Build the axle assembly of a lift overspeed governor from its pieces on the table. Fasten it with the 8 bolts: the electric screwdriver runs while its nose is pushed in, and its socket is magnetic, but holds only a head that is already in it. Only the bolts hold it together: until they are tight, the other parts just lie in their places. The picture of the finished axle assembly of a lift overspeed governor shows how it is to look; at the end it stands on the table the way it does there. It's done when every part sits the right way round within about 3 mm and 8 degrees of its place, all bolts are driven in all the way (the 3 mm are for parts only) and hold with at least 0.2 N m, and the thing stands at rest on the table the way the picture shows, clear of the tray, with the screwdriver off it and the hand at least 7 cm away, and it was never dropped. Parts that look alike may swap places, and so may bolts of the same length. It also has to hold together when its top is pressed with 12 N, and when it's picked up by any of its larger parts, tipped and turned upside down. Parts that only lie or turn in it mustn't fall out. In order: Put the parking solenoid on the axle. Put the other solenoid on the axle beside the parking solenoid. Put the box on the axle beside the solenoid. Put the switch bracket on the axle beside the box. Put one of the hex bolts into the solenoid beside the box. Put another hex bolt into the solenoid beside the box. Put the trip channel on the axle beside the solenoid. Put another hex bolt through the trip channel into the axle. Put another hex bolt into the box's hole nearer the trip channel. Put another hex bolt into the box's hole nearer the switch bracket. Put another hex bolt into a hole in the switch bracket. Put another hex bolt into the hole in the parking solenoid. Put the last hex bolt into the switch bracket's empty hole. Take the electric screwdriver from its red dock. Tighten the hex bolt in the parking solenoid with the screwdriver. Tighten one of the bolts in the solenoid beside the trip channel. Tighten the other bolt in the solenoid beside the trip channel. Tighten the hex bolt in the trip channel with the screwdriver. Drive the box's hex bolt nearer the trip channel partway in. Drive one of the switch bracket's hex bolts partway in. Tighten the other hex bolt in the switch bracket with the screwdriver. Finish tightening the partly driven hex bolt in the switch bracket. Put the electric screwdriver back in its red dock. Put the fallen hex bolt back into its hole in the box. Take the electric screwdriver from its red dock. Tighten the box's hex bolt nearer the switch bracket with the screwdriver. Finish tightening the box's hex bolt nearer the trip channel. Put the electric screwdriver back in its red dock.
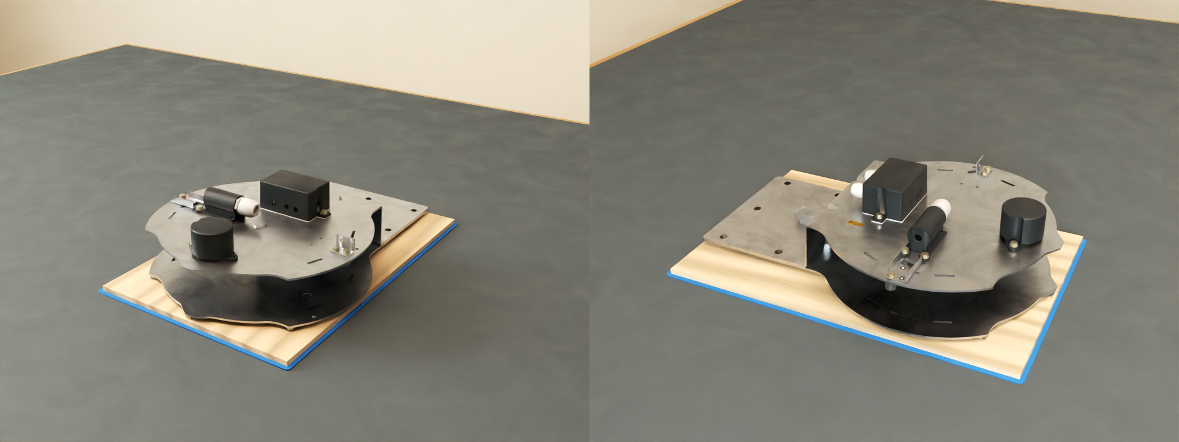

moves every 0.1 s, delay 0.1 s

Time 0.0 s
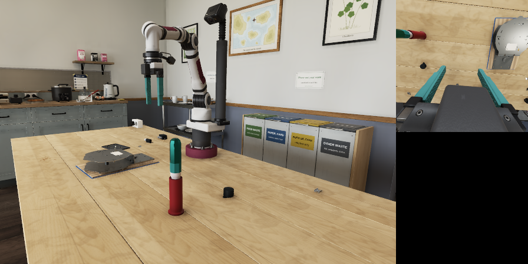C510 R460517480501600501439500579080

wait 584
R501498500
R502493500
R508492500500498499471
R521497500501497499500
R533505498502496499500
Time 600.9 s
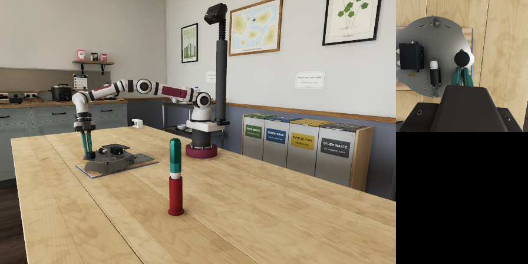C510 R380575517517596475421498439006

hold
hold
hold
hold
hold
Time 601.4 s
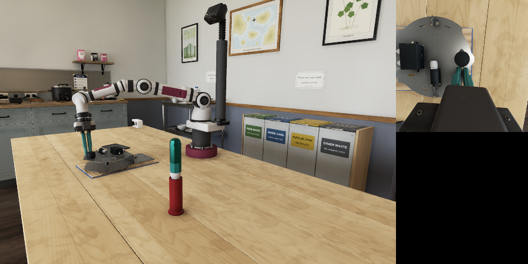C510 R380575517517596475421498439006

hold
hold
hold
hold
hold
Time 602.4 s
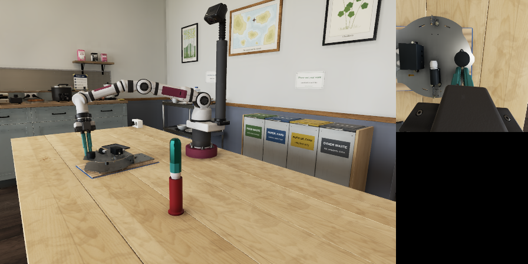C510 R380576517517596476421498439006

hold
R499500500
hold
hold
R500500500
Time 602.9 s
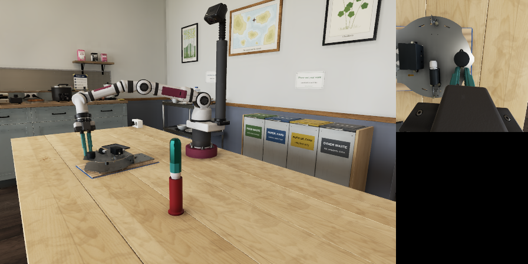C510 R380576517517596475421498439010

hold
hold
hold
hold
hold
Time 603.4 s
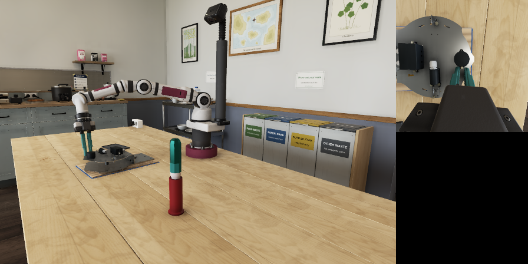C510 R380576517517596475421498439010

hold
hold
hold
hold
hold
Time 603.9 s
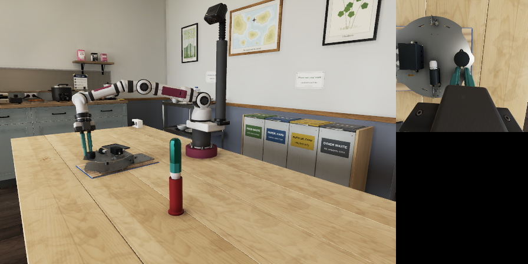C510 R380576517517596475421498439010

hold
hold
hold
hold
hold
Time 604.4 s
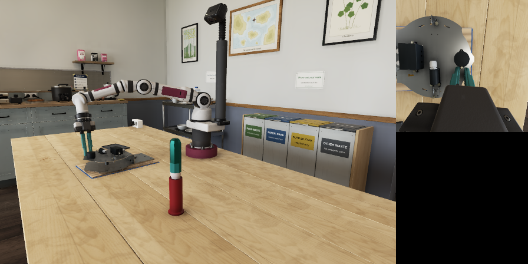C510 R380576517517596475421498439010

hold
hold
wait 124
R500497501
R499492502
R499486507501505499500
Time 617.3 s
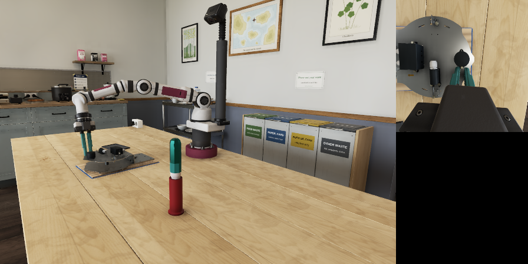C510 R380575517517596475421498439010

R500482514503513498504
R502482525504521498500
R506485537505528497500
R509489546506532497500
R511493549507533496500
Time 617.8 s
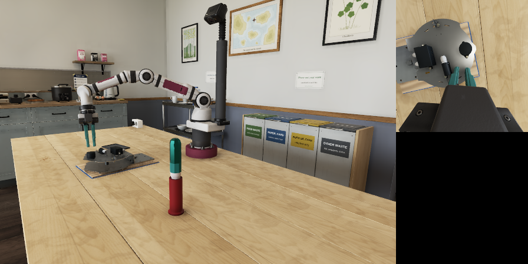C510 R381567527512596476407503464014

R510498552507533496500
R507501553507532496500
R504503554507532496500
R501504554507533496500
R498507554507533496500
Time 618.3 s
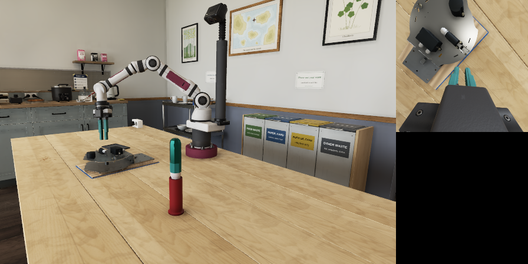C510 R385566553505598482403509524014

R496509553507533496500
R493511552507534496500
R491512552507534497500
R488514550507533497500
R486517548507533497500
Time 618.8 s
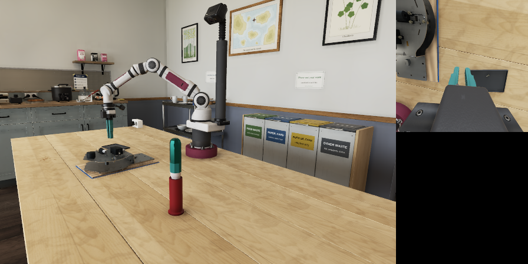C510 R383570579503599490436510577014

R486521544507533497500
R487524538507532497500
R490526527506526498500
R494525515504518499500
R497520506503510500500
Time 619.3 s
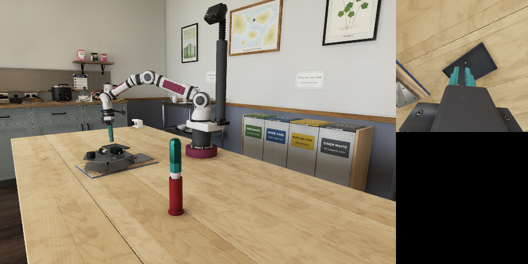C510 R376581599507600499488502599014

R498513502
R499507500
hold
hold
hold
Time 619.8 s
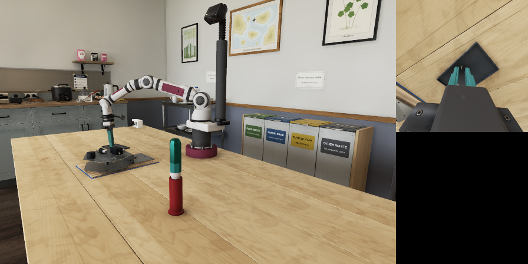C510 R375588601507600501497500600014

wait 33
R500501499
R500504499
R500505499
R500504500
R500502500
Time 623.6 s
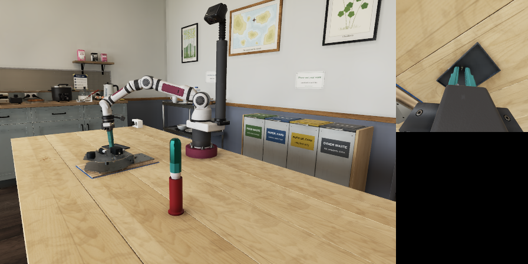C510 R375589600507600501496500600014

R500501500
R500501500500500500495
hold
R500500500500500500495
R500499500500500500504
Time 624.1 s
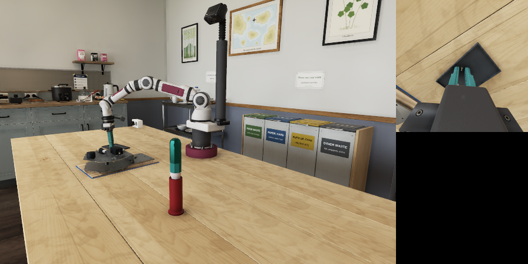C510 R375589600507600501496499600008

R500500500500500500504
R500500500
R500500500500500500504
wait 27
R500497499500501500500
R500494499500503500500
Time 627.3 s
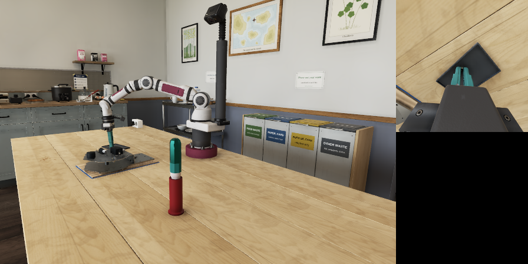C510 R375589600507600501497499600006

R500495499500509500500
R500497499500517500500
R500498499500525500500
R500499499499531500500
R499500499499534500500
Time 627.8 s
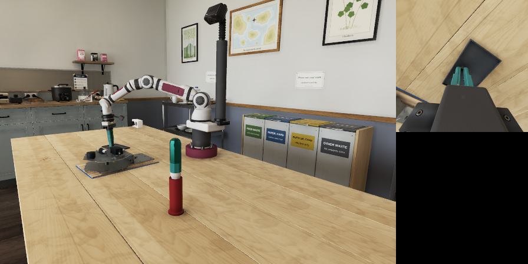C510 R374587600507600499526499597006

R499500499500535500500
R500500499500535500500
R500500499499535500500
R498500499499535500500
R498500500500535500500
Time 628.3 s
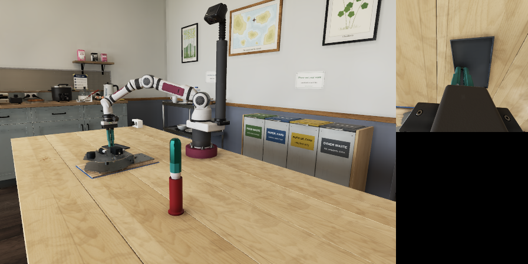C510 R373587599505600494579500561006

R499500500500535500500
R499500500500535500500
R498500500500535500500
R498500501500535501500
R499500501500533501500
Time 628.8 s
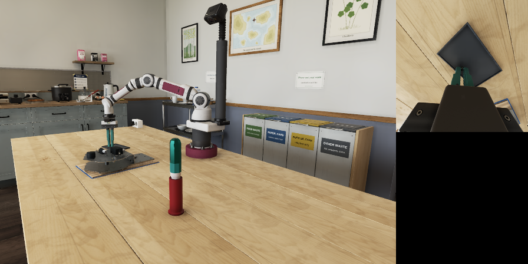C510 R371587600501600493600499501006

R499499501500531500500
R499501501500524500500
R499502501500516500500
R500504501500508500500
R500506500500503500500
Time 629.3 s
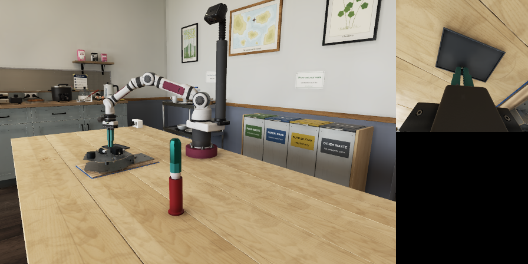C510 R370588602498600493591499459006

hold
hold
R500500500
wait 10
R500500500500500500515
R500500500500500500504
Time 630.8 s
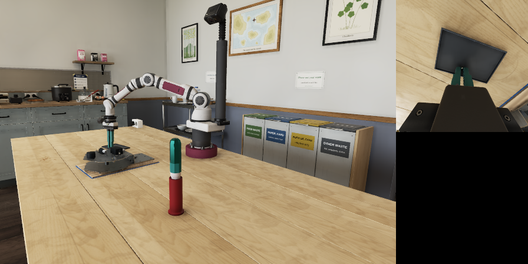C510 R370589602498600494590499457006

hold
hold
hold
hold
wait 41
R500498500
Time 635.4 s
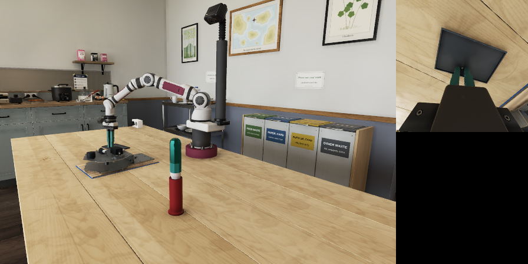C510 R370589602498600494590499457010

R500494500
R501493500497500502504
R501496500490500505500
R500498500483500508500
R500499500476501511500
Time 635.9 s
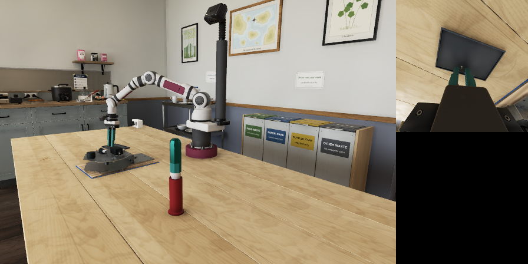C510 R371587602494599487590500457014

R500499500471501514500
R500499500469501515500
R500498501468500516500
R500498502469500516500
R500498502472501514500
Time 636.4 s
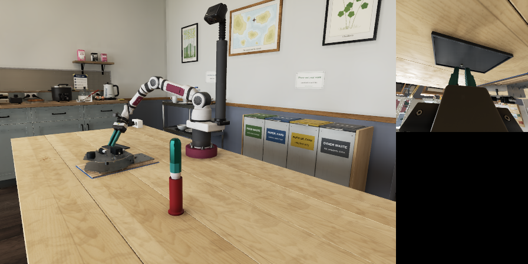C510 R371586602470572438590500456014

R500499501478501511500
R500500501484500508500
R500500500490500505500
R500500500494500503500
hold
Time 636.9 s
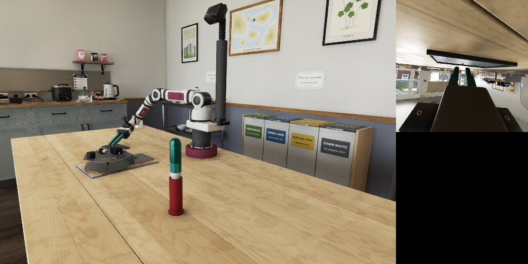C510 R371585603460545420590500456014

hold
hold
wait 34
R501502500
R501504501
R500505501
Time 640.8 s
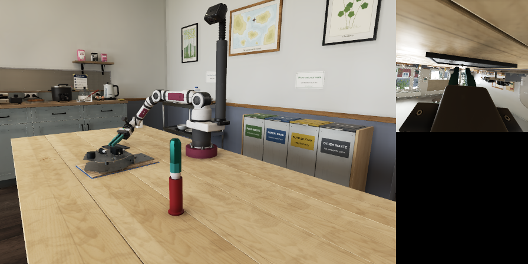C510 R371586603460544419590500456014

R499504500
R500503499
hold
R500500500
hold
R500500500500500500495
hold
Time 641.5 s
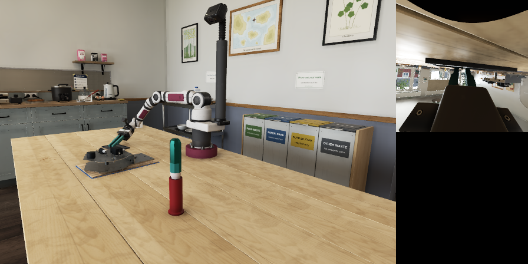C510 R371587603460544419590500456014

R500500500500500500495
R500500500500500500497
R500500500500500500497
hold
hold
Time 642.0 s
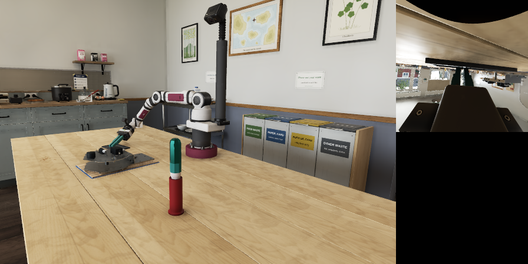C510 R371587603460544419590500456006

hold
R500500500500500500497
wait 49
R500496500
R500490500
R500482496506500498500
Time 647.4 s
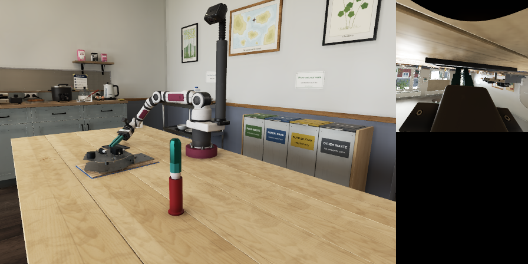C510 R371587603460544419590500456006

R501477488512499495500
R503475476518498492500
R505477465522498490500
R508480457524498490500
R510482453523498490500
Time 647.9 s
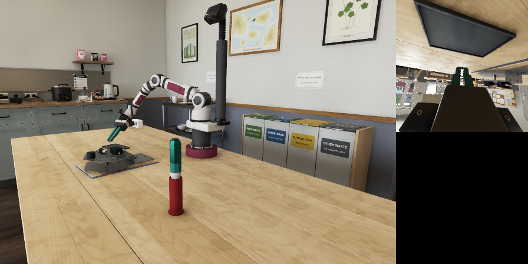C510 R372576593466565432590502457006

R510484452521498490500
R510487452520497491500
R510490451520497491500
R511492451519498491500
R512493451520498491500
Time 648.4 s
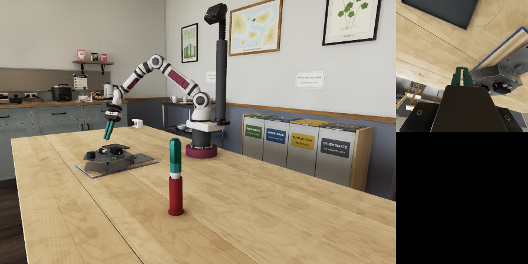C510 R377569568482591463592503461006

R513494453521498491500
R515495454522499491500
R517496454523499492500
R519497454518499495500
R521498453512498498500
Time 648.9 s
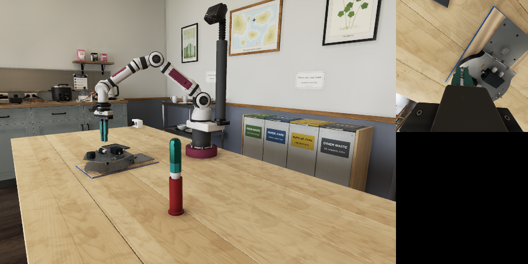C510 R384566542498600502594503465006

R523499452508498500500
R524500452507498501500
R526501454508498500500
R526502456508497500500
R526506458509497500500
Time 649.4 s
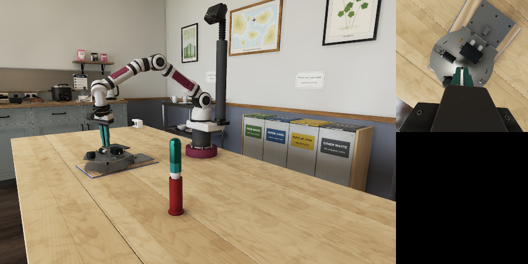C510 R397565517498598522595509469006

R526510461509498500500
R520515473508498500500
R512519486506498500500
R506517496504499500500
R502511501
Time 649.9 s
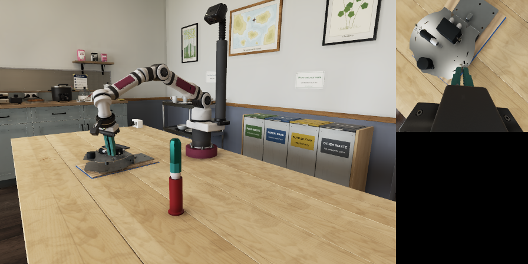C510 R408571500496593537596514475006

hold
hold
R500500500
hold
hold
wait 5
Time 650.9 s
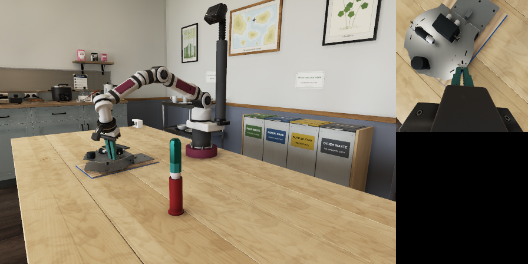C510 R409574501496592538596514475006

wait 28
R499501500
R499502501
hold
hold
hold
hold
hold
hold
hold
hold
hold
hold
hold
hold
hold
hold
hold
R500501500
R500502500
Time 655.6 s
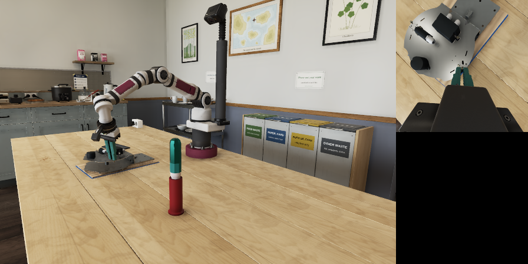C510 R408575501496592538596514475006

hold
R500502500
hold
R500501500
hold
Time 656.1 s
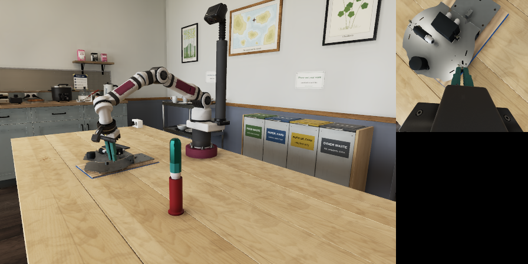C510 R408576501496592538596514475006

hold
hold
hold
hold
hold
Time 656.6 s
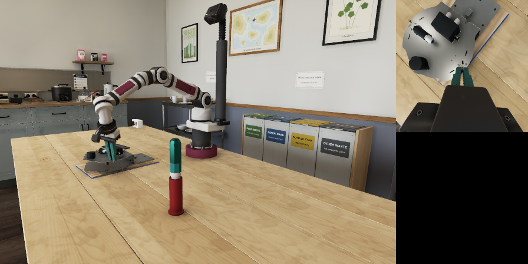C510 R408576501496592538596514475006

hold
hold
hold
hold
hold
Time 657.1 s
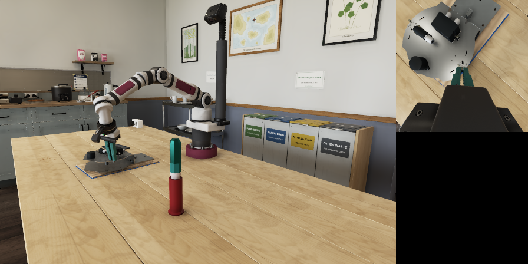C510 R408576501496592538596514475006

hold
hold
hold
hold
hold
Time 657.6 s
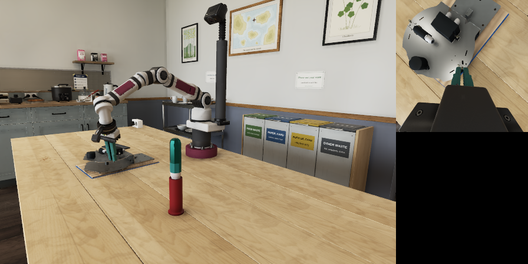C510 R408576501496592538596514475006

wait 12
R500500500500500500504
hold
hold
hold
hold
hold
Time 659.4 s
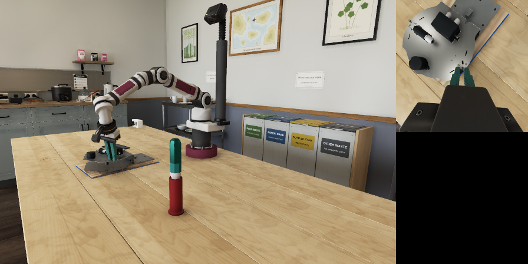C510 R408576501496592538596514475010

hold
hold
hold
hold
hold
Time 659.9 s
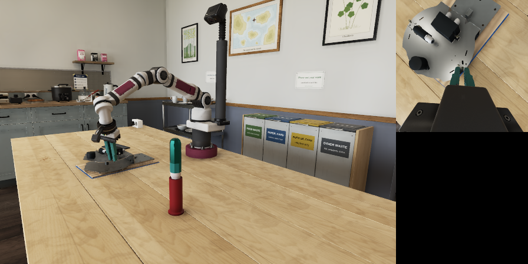C510 R408576501496592538596514475010

hold
hold
hold
hold
hold
